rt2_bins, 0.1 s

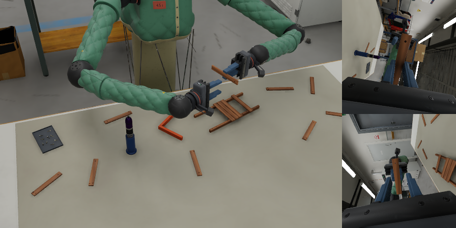R 835 6 337, -42 90 -9, 15 -3 -99, 36. L 767 71 339, 41 -91 0, 0 0 100, 20. Base. Camera 1988 -552 1357, -70 22 -68, 30 96 1

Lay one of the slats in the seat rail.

0 125 136 128 130 132 127 172 128 128 128 128 128 128 221 128 128 128
